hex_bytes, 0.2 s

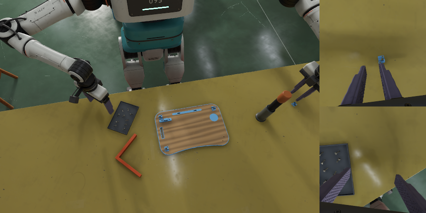R -265 820 407, 0 100 0, -84 0 54, 106. L 634 814 456, -1 100 0, 43 0 -90, 30. Base. Camera 871, 0 90 44, 100 0 0

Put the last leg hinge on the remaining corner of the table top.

8008008008008008002C58578B588F800800800C2F800800800
